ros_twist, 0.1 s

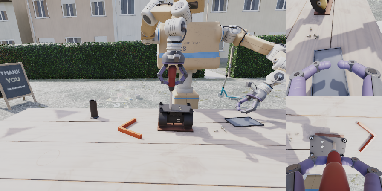R 494 -159 217, -3 -3 -100, -1 -100 3, 23, tips 0 -21 129, 0 19 130. L 390 208 53, 10 -68 -72, -100 -8 -5, 13, tips 0 15 130, 0 -15 130. Base. Camera 1154 -239 366, -96 -7 -28, -6 100 -2

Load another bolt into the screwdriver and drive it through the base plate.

right_twist: {linear: {x: 0.000, y: 0.003, z: -0.012}, angular: {x: 0.00, y: 0.00, z: 0.00}}
right_gripper: {position: 0.008}
right_thumb: {thumb_x: 0.000, thumb_y: 0.000, thumb_z: 0.000}
right_index: {index_x: 0.000, index_y: 0.000, index_z: 0.000}
left_twist: {linear: {x: 0.000, y: 0.000, z: 0.000}, angular: {x: 0.00, y: 0.00, z: 0.00}}
left_gripper: {position: 0.013}
left_thumb: {thumb_x: 0.000, thumb_y: 0.000, thumb_z: 0.000}
left_index: {index_x: 0.000, index_y: 0.000, index_z: 0.000}
cmd_vel: {linear: {x: 0.000, y: 0.000}, angular: {z: 0.00}}
